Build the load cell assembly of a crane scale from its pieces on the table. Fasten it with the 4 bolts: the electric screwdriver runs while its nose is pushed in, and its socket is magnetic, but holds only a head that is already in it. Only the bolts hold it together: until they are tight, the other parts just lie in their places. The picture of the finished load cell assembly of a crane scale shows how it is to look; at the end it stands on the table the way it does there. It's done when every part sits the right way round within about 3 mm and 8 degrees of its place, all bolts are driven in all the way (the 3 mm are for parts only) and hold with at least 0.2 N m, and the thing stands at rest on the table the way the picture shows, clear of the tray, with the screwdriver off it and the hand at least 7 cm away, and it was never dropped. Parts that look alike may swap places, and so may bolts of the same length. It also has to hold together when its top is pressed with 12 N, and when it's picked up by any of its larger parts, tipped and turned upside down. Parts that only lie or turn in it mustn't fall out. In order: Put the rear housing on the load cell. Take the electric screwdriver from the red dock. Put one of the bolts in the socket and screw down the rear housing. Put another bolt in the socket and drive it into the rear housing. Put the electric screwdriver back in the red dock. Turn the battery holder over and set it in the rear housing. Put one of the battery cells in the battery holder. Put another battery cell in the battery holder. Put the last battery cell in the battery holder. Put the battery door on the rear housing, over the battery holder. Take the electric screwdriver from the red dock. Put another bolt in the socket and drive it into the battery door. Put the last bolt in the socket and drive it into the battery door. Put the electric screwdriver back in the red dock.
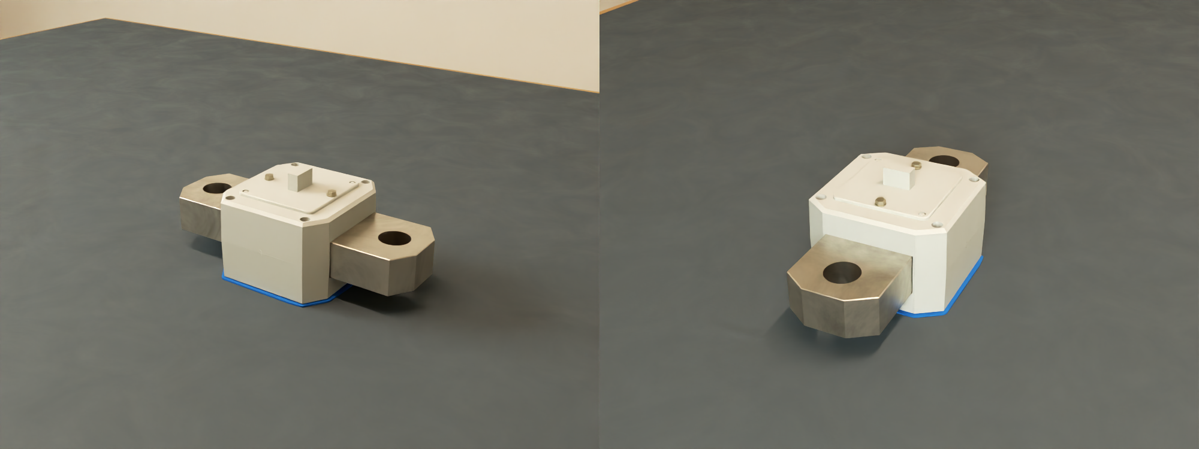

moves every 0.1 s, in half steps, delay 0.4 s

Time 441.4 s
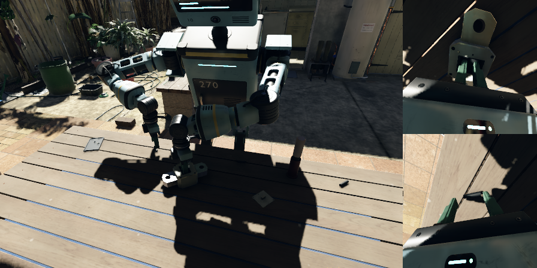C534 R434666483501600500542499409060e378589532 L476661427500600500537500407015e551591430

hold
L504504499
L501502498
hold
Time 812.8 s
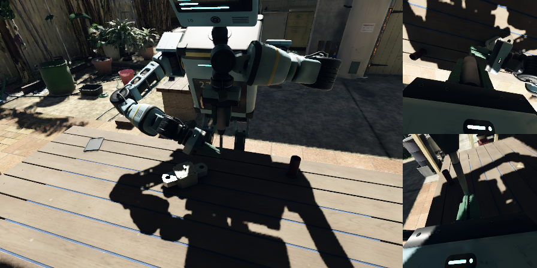C534 R512632417588541474472500404003e408606484 L513599416500600501404499529033e588559424

R501496502
R499496504
R499496504
hold
R501494502
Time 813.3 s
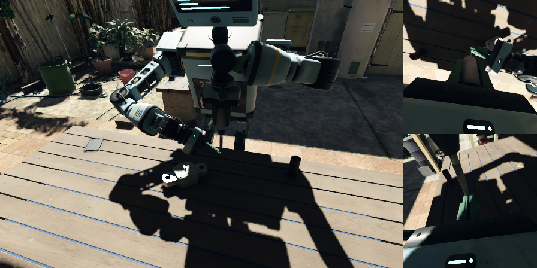C534 R512632417587541474472500404003e408605484 L513599417500600501404499529033e588559424

R500490500
R500488500
R500488500
R500488500
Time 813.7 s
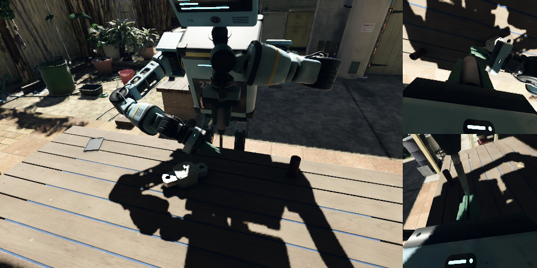C534 R512632417587541474472500404003e408605484 L513599417500600501404499529033e588559424

R500490500
R500494500
R500502500
R500506500
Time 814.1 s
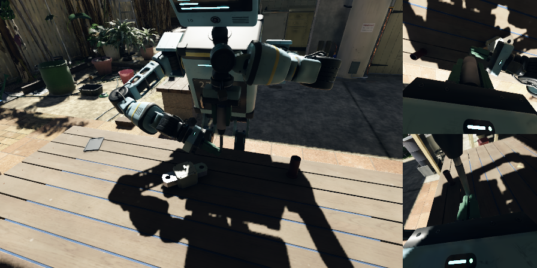C534 R512631417587542474472500404003e408604484 L513599416500600501404500529033e588559424

hold
R500500500499500498500
hold
hold
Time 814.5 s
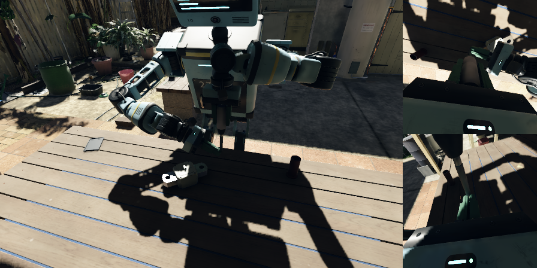C534 R512631417587542474472500404003e407604484 L513599416500600501404500529033e588559424

hold
hold
hold
hold
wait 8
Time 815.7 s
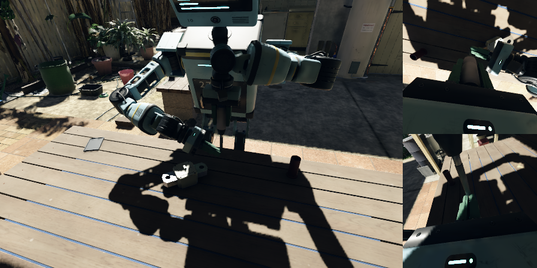C534 R512631417587541474472500404003e408605484 L513599416500600501404500529033e588559424

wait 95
R500500500499500496500
R502508499498500494500
R503514497497500488500
R504514491494500479500
R501512489493500477500
